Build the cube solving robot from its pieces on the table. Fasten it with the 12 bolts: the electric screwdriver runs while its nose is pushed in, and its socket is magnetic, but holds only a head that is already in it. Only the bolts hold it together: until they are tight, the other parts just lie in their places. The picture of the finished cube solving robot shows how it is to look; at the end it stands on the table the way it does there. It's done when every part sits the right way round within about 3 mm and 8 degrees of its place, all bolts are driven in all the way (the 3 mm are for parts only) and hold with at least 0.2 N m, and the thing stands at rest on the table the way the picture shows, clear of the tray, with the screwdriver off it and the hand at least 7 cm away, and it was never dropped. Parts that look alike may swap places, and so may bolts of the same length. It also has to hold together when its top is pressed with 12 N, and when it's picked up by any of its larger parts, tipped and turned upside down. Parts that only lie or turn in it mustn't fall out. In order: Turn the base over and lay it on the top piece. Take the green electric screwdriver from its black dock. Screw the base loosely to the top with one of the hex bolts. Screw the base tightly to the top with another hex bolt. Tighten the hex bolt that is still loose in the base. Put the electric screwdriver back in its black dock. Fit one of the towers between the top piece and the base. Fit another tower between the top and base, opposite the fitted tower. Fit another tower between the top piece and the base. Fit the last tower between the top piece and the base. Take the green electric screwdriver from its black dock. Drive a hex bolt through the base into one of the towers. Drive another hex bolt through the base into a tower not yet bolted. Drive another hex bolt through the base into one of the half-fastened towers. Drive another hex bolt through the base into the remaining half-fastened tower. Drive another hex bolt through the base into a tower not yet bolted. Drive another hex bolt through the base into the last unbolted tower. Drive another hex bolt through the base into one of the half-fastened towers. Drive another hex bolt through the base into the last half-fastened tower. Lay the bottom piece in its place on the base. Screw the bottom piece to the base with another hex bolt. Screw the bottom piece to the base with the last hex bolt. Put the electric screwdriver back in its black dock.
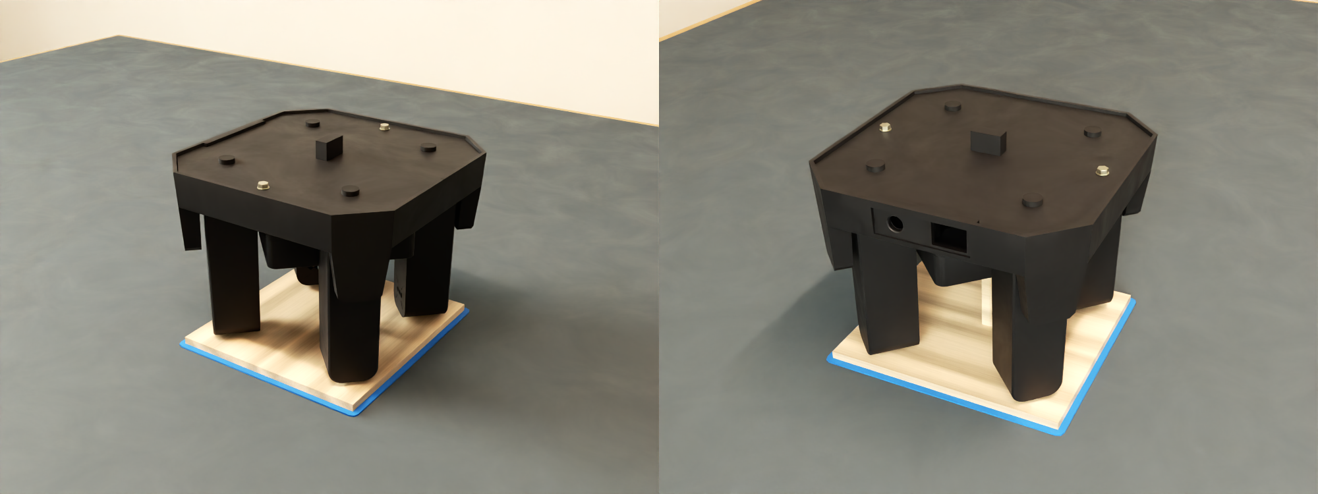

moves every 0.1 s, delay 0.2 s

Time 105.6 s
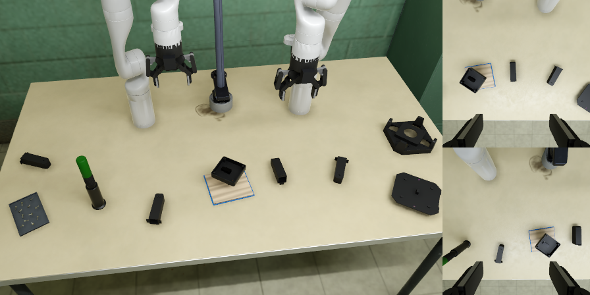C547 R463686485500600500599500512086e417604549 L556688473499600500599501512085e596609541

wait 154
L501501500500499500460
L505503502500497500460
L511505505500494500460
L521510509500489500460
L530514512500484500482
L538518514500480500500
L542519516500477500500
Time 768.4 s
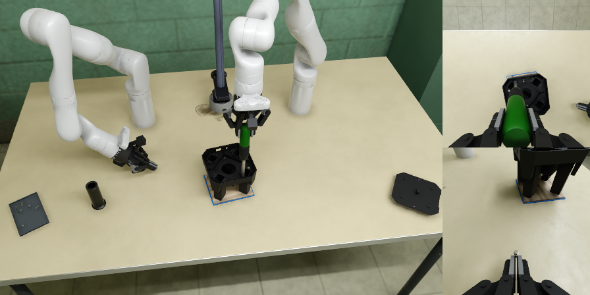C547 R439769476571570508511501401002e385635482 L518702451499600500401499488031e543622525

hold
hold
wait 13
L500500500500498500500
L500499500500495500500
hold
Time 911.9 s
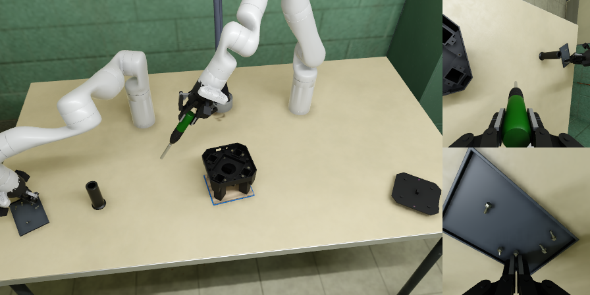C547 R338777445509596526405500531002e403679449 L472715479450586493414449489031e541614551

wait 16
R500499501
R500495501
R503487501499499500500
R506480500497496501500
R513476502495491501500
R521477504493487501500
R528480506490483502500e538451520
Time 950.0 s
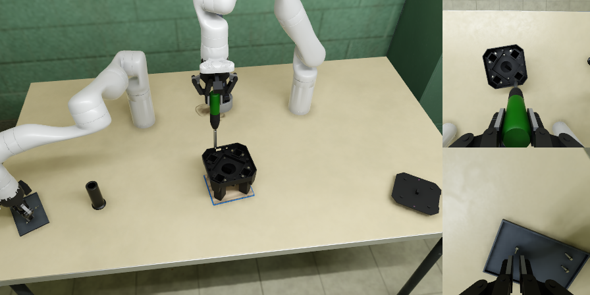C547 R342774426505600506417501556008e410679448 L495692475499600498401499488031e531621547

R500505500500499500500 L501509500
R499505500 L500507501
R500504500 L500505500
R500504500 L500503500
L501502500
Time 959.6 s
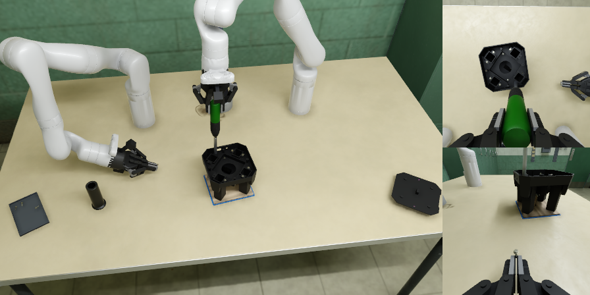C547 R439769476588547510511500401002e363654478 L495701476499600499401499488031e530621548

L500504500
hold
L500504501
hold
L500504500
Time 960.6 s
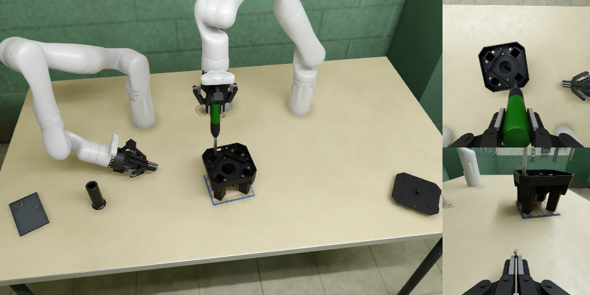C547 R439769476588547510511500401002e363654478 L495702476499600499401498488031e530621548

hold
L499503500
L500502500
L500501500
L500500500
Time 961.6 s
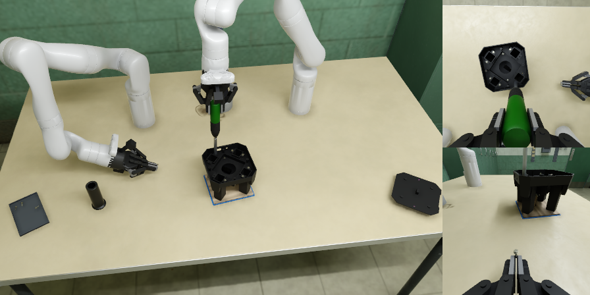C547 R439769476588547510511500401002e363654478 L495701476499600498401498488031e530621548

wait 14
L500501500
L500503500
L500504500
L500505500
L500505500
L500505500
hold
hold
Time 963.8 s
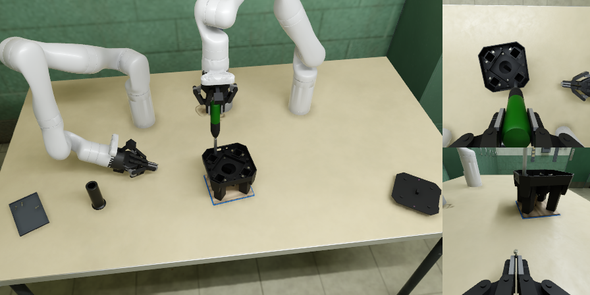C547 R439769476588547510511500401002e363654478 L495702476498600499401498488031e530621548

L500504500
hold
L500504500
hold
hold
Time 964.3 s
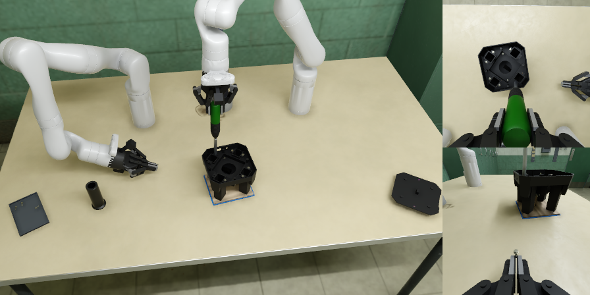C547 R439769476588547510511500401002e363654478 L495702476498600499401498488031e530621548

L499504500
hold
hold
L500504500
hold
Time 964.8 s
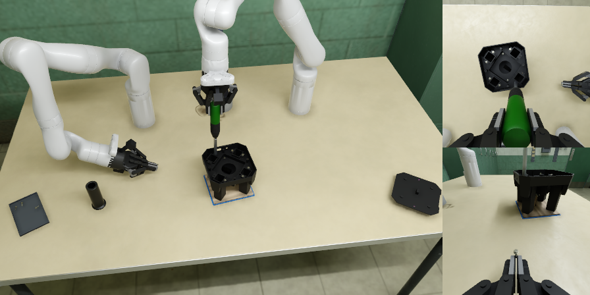C547 R439769476588547510511500401002e363654478 L495702476499600499401499488031e530621547

L500504500
hold
hold
hold
hold
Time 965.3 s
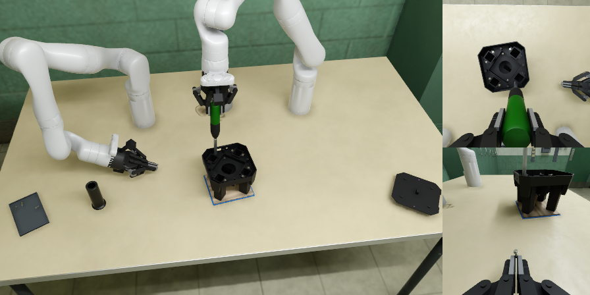C547 R439769476588547510511500401002e363654478 L495703476499600499401499488031e530621548

hold
hold
hold
hold
L500501500
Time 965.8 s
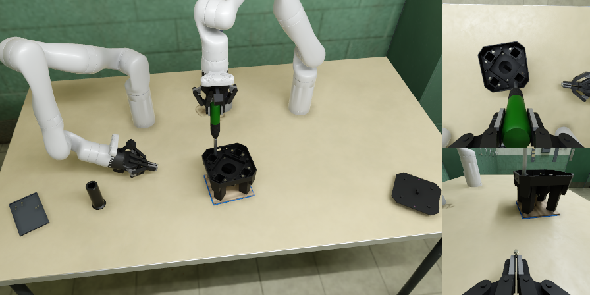C547 R439769476588547510511500401002e363654478 L495703476499600499401499488031e530621548

L501499500
L501498500
hold
L500500500
hold
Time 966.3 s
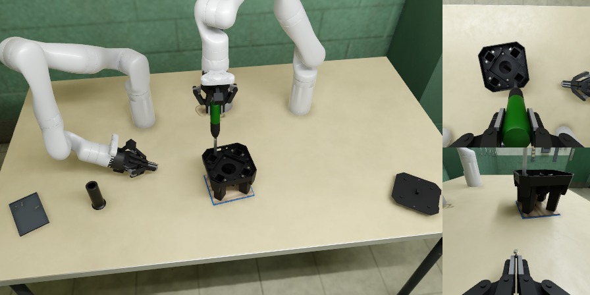C547 R439769476588547510511500401002e363654478 L495702476498600499401498488031e530621548

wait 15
L500500500500498499500
L500499500500496499500
L500499500500495500500
hold
hold
L500498500
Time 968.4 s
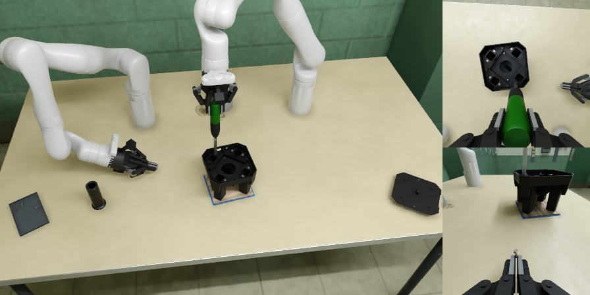C547 R439769476588547510511500401002e363654478 L495702476499600499401498483031e530621548

L500497500
L500496500
L500495500
L499494500
hold
hold
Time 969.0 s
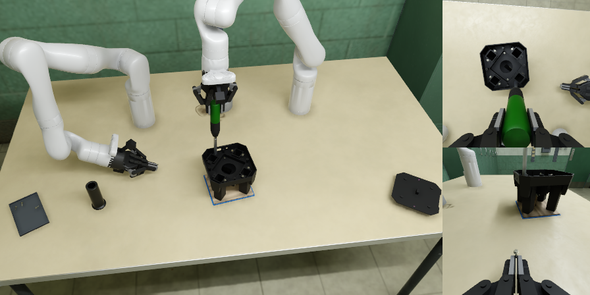C547 R439769476588547510511500401002e363654478 L495701476499600498402498483031e530621548

hold
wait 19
L500498500
L500497500
L500494500e497501501
L500489500500501500500
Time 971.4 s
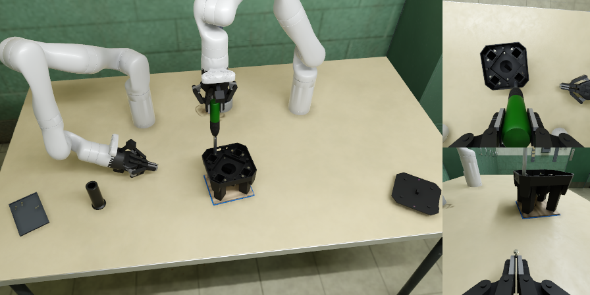C547 R439769476588547510511500401002e363654478 L495700476499600499402498483031e530621548

L498484501500502500500
L493478502500503502500
L487477502499503506500
L480485503499502511500
L475499505499502514500e512492510
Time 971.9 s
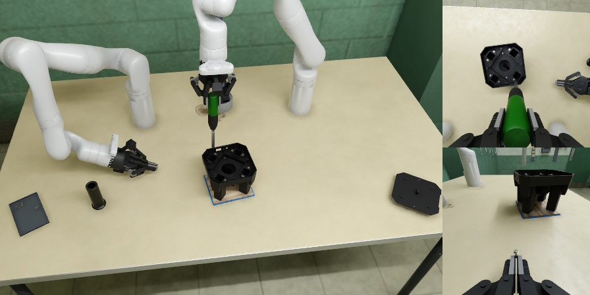C547 R439769476588547510511500401002e363654478 L493692476496600498401496486031e530621547

L473515506499501517500e507493517
L473527506498500518500e501496522
L477534504498500518500e500497518
L480537504498500517500
L486535502498500515500
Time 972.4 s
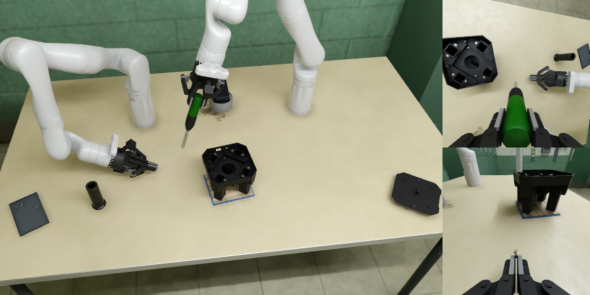C547 R439769476588547510511500401002e363654478 L479699478469595496406468488031e534617553

L491528502498500511500
L495519501499499507500e500500499
L497512501
L498506500
hold
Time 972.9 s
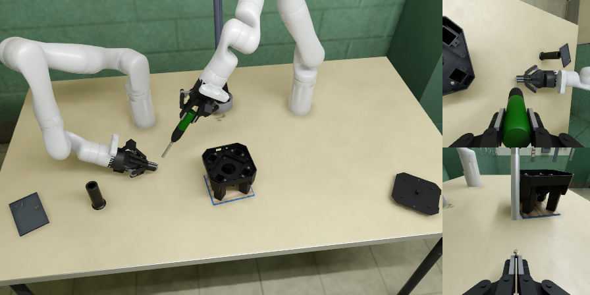C547 R439769476588547510511500401002e363654478 L473714479450586493414450489031e535617555

hold
L500499500500500501500
hold
hold
hold
hold
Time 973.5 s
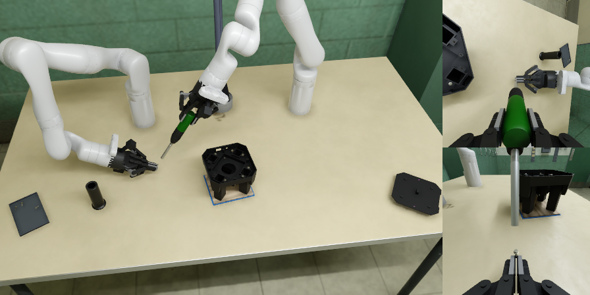C547 R439769476588547510511500401002e363654478 L473715479450586493414449489031e534617554

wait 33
L500500500
L500502499
L499505499
L497507499
L496507500
L496507499
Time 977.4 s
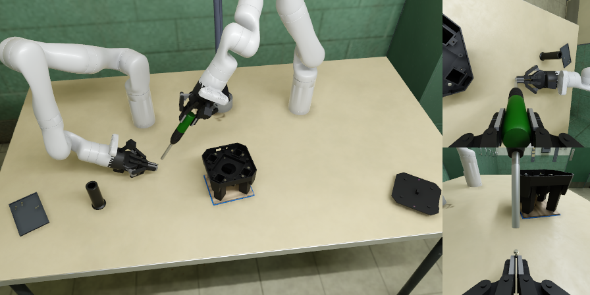C547 R439769476588547510511500401002e363654478 L473716479450586493414449489031e534617554

L495506499
L496505499
L497504500
L498503500
L498502500
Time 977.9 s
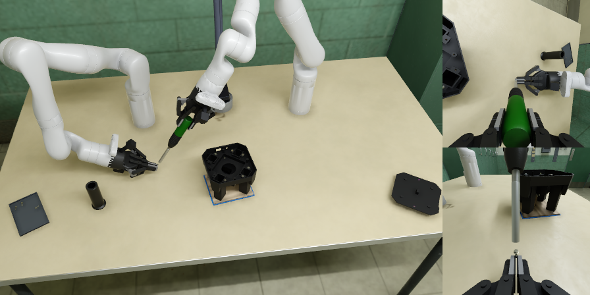C547 R439769476588547510511500401002e363654478 L470720479450586493414449489031e531619553

L498501500
L498501500
L499501500
L500501499
L500500499
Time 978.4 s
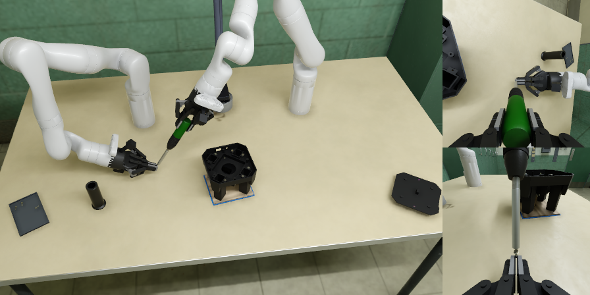C547 R439769476588547510511500401002e363654478 L469722479450586493414449489031e530620552

hold
L499499500
hold
L499500500
hold
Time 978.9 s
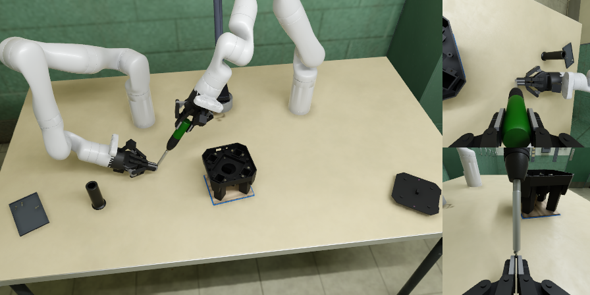C547 R439769476588547510511500401002e363654478 L469722478450586493414449489031e530620552

L500500500
hold
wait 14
R500499500500500502500
R499498500499500506500 L499500500
R499498499499499510500
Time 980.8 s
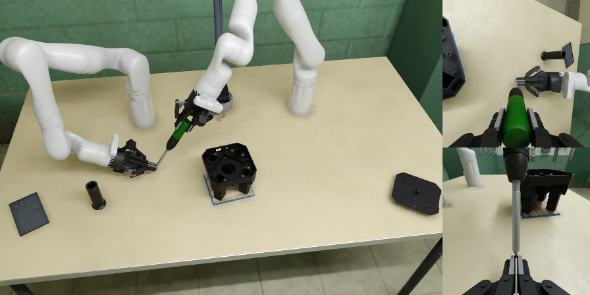C547 R439770476588547510511500401002e363654478 L469722478450586493415449489031e529620552

R498497500499499512500 L499500500
R498497500499500514500
R498496500498500516500 L499499500
R499496500498500514500 L499500500498502500500
R499497500499500507500 L499500500495507500500
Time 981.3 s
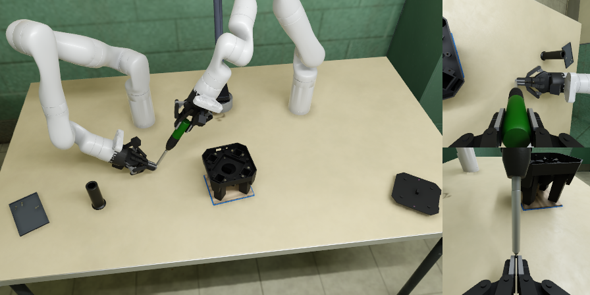C547 R438769476577563509512501401002e375641482 L468722478450586493415449489031e529620552

L500501500492514499500
L500501500489520499500e510496492
L500501500486523499500
L499501500486524498500
R501499500 L500501499486523498500
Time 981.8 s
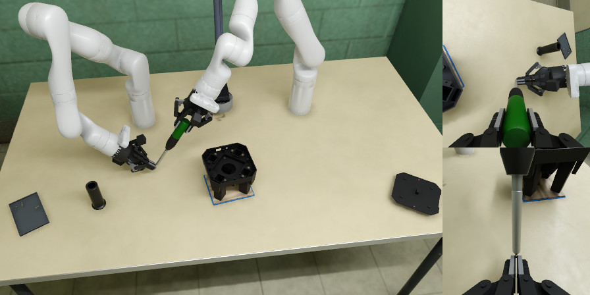C547 R438768476568572508512500401002e384633485 L468722478449586493414450511031e532619550

L500501499486524499500
L500502500486524499500
L499501500486524498500
L499501500487522498500
L500501500489518499500
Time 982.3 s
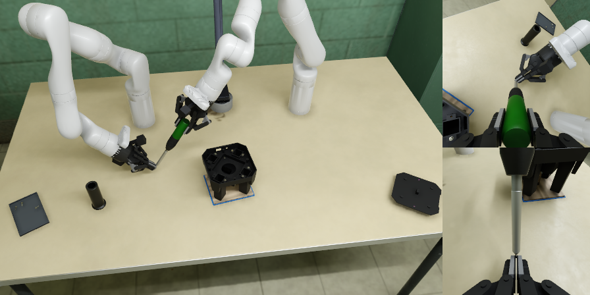C547 R438768475568572508512500401002e384633485 L468722478449586494429462560031e536618547

L500501499492513499500
R499501499 L499499500
hold
R500500500 L500499500
L500500500500500500500
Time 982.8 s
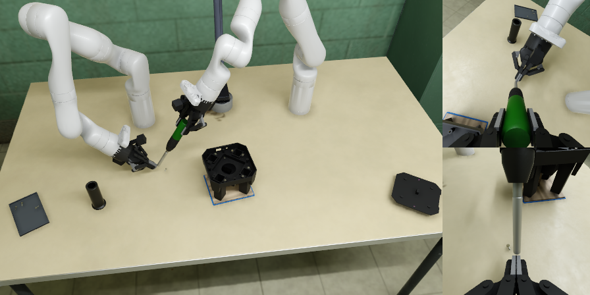C547 R438768476569572508512500401000e384633485 L468723478450586494449476583031e537617546

hold
L500499500
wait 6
R500500500500500500514
R500500500500500500509
L500498500500500501500
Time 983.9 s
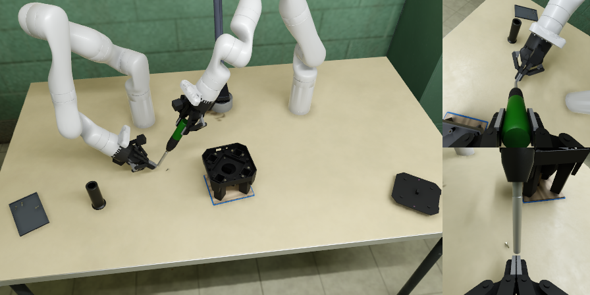C547 R438768476569572508512500401000e384633485 L468723478450586494449476583031e537617546

hold
L500498500500500501500
hold
hold
hold
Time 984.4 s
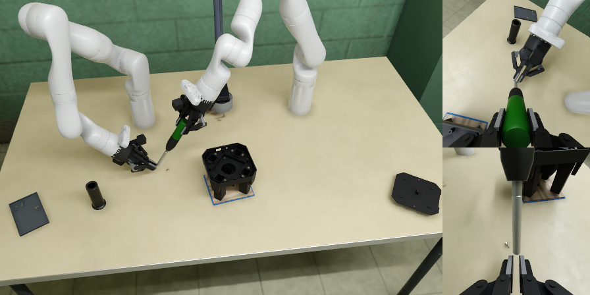C547 R438768476569572508512500401008e384633485 L468723478449586494449476583031e538617546

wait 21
R500500500500500500505
L501498500
hold
R500500500500500500496
hold
hold
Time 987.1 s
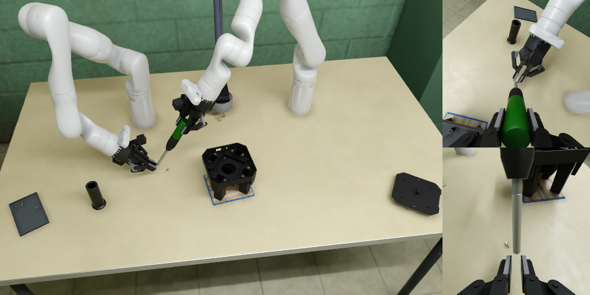C547 R438768476569572508512500401013e384633485 L468723478449586494449476583031e538617546

hold
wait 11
L501498500
L502496500
L504493501
L504492501
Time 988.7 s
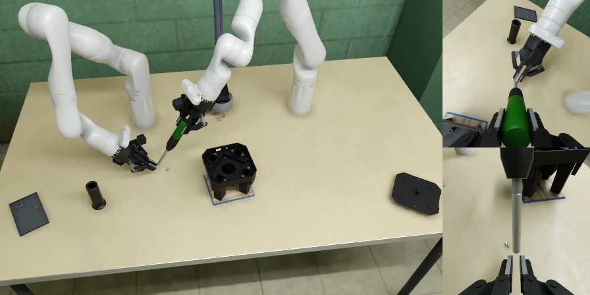C547 R438768476569572508512500401010e384633485 L468722478449586494449476583031e538617546

L503492501
L502494500
L502495500
L501496500
hold
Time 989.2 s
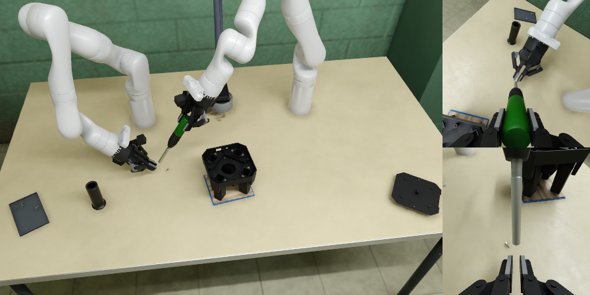C547 R438768476569572508512500401010e384633485 L470719479449586494449476583031e540616547

hold
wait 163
R500499500 L501498500
R501497500500499501500 L504494500
R502495501499497504500 L509487500
R504495502498493509500 L517480501
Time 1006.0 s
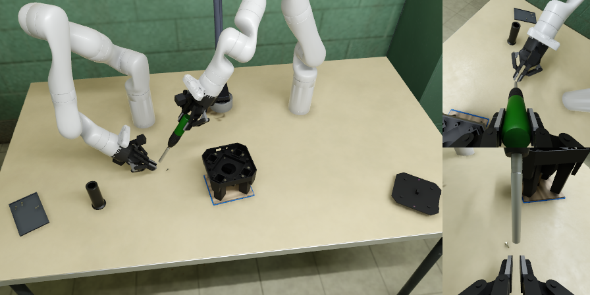C547 R438768476569572508512500401010e384633485 L470719479449586494449476583031e541615547

R505497504497488514500 L524474502
R508501505496484520500 L531468503
R509504505494482523500 L534464503
R509505505492482522500 L533467503
R507505504491483520500 L531473503
